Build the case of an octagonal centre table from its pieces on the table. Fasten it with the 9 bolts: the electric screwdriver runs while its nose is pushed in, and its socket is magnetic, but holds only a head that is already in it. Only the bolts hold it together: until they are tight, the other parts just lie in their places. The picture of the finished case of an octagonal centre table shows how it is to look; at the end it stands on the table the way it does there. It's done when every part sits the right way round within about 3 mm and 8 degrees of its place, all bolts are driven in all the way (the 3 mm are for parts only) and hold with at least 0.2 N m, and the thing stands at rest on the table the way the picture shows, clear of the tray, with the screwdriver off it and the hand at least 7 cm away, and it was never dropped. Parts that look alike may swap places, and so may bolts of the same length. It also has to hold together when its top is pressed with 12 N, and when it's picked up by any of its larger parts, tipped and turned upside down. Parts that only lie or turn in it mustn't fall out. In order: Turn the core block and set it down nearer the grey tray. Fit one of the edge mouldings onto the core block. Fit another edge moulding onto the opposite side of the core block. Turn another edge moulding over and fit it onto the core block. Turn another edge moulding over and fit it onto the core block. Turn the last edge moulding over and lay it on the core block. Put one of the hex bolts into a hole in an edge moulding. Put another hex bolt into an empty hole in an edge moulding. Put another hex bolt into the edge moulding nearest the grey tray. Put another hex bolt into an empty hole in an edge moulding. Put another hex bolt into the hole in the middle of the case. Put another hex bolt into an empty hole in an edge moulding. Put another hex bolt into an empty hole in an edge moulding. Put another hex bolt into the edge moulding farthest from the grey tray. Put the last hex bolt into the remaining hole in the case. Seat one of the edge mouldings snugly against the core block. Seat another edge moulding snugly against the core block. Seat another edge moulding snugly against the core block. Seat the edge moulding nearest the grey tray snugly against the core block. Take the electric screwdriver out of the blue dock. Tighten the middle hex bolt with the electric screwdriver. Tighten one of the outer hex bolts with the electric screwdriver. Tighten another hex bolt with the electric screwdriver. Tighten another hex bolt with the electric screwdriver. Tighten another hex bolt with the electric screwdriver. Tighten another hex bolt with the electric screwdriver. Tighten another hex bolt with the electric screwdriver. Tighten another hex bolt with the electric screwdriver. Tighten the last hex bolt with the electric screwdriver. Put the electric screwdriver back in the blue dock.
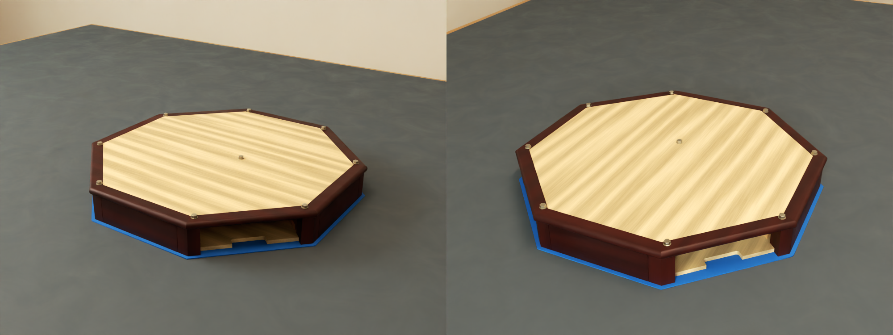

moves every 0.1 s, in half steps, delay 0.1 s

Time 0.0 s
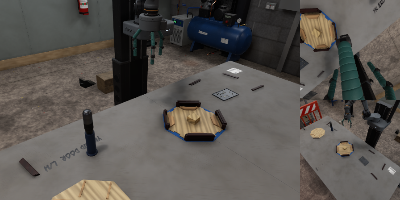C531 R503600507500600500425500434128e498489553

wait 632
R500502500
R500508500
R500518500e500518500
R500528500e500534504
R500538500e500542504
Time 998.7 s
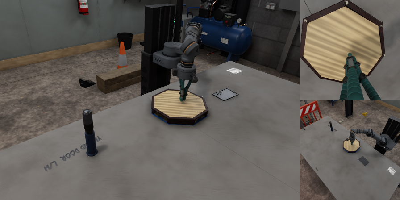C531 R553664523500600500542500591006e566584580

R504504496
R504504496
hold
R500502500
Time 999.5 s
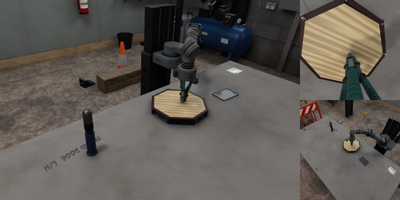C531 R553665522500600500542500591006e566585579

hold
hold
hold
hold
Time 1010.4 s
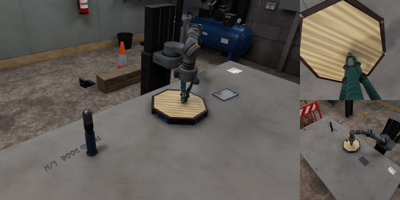C531 R554665521500600500542500591011e567585578

hold
R500498500
hold
hold
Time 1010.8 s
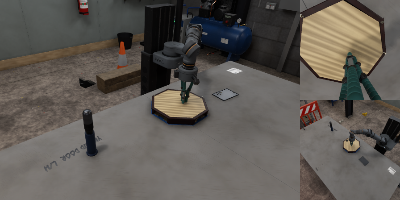C531 R554665521500600500542500591011e567585578

hold
hold
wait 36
R500492500
R500484500
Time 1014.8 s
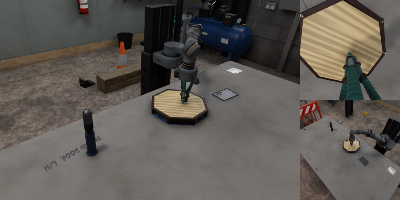C531 R555665521500600500542500591011e567585578

R500480500
R500480500
R500488500
hold
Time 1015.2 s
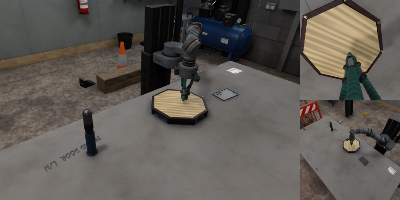C531 R555661521500600500542500591011e567583579

hold
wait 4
B500496500
B500485500
B500470500
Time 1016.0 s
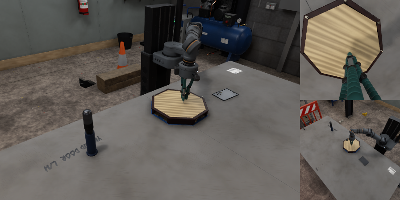C531 R554660520499600500542500591011e566583578

B500459500
B500459499
B500469499
B500486500
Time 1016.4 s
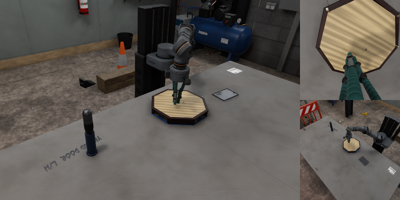C531 R540661509500600500542500591011e555583568

hold
hold
hold
hold
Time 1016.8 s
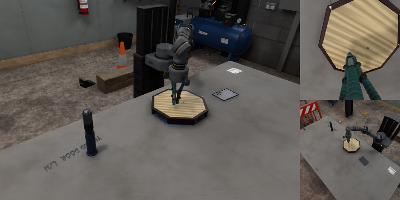C531 R540660508500600500542500591011e552583566

hold
hold
hold
hold
hold
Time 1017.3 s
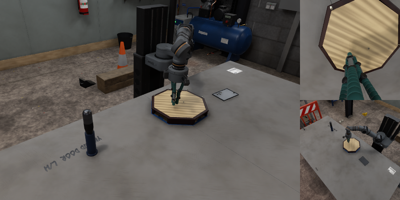C531 R540661508500600500542500591011e552583566

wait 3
R502500502500496500500
R515500511500480500500
R530500522500460500500
R549500535500438500500
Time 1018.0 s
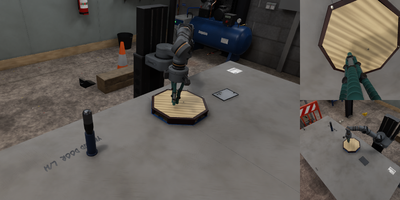C531 R541661509500600500536500593011e553582567

R563500544500420500500
R570500549500410502500
R570500549500408502500
R570500549502408500500
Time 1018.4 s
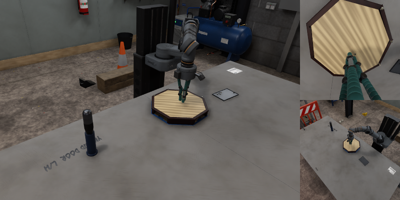C531 R554661518500600500480500598011e561576576

R570498549502410500500
R570500549502410500500
R570500549502408500500
R570500549502408500500e537486543
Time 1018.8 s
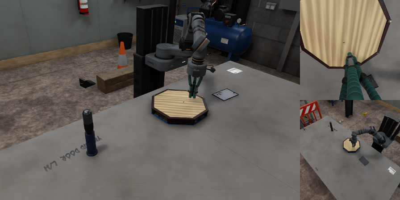C531 R569661529499600500422500563011e570571586

R570498551500408500500
R570498551500408500500
R570500551502408502500
R572500549502410502500
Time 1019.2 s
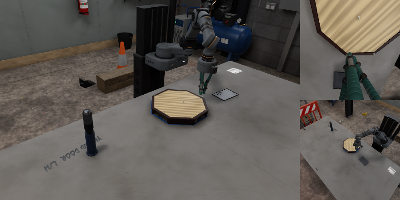C531 R584660540500600499400500497011e578567596

R570500551502410500500
R570500553502408500500
R570500551502408500500
R572502549502408500500
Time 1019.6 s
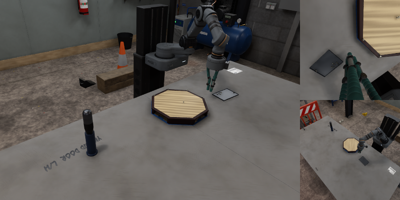C531 R600661551499600500425499434011e585564604

R568502547500410500500e526500530
R568500547500408498500
R566500547502410500500
R557508540502426500500
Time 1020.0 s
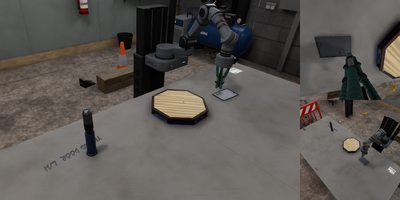C531 R615661562499600499486499401011e591563610

R544522531502442500500
R528530520500462498500
R517536513500480498500
R506538506500490500500
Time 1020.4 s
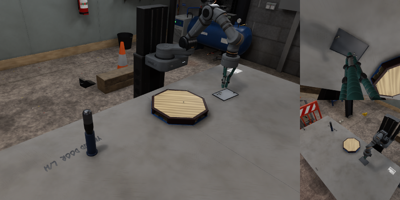C531 R625665568499600500531500405011e596564612

R502534502
R502520500
hold
hold
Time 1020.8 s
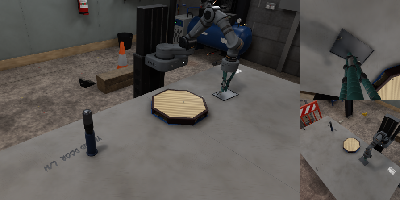C531 R626672569499600500536500407011e598566611

hold
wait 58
R492502501
R476502504500502500500
R470504504
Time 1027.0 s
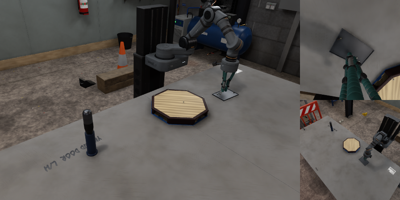C531 R625672569499600500535500406011e598566611

R474508504500502498500
R482510503
R492510503
R498508500
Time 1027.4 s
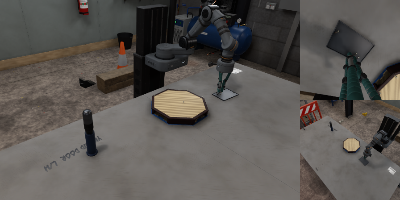C531 R620673570500600500534500406011e595565612

hold
hold
hold
R502502500
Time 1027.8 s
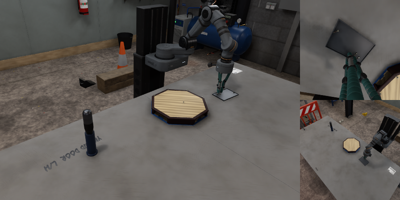C531 R620674570500600500534500406010e595565611

R506504500
R510504499
R512504499
R512502499
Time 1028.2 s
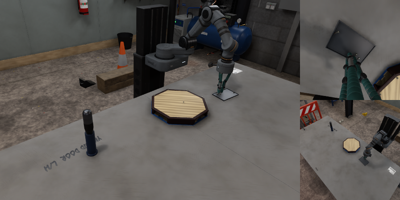C531 R621674570500600500534500406010e596565611

R512502499
R512502499
R508498499
R508492497
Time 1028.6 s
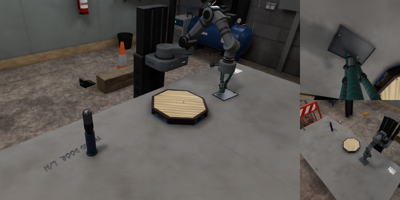C531 R623674570500600500534500406010e597566611

R514484497
R522484496
R530492494
R526498494
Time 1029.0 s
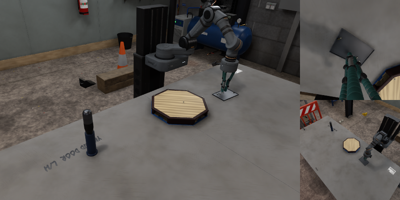C531 R626672570500600500534500406011e598566611

R512500497
hold
hold
hold
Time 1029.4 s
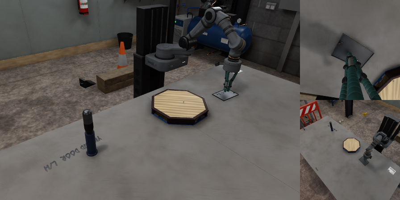C531 R629671569500600500534500406011e600567610

hold
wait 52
R496504500
R488510503e498506504
R484514505
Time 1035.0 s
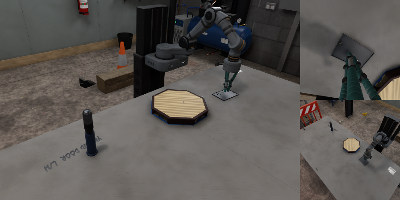C531 R629672569500600500534500406011e600567610

R488516505500500502500
R492516501
R498512500
R500506500
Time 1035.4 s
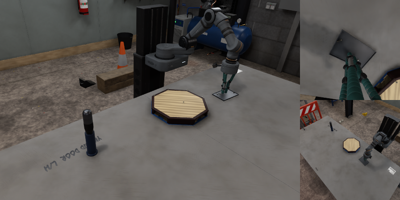C531 R627675569499600500534500406011e600568610

hold
R500502500
R500502500500500500490
hold
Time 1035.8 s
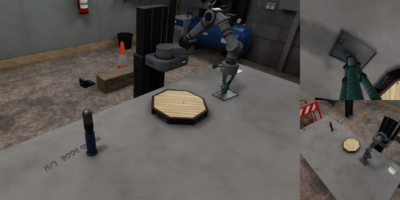C531 R627676569499600500534500406011e600569610

hold
hold
hold
hold
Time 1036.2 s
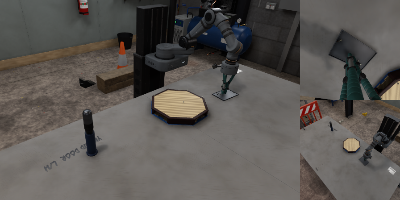C531 R627676569499600500534500406005e600569610

hold
hold
hold
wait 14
R498492500500504500500
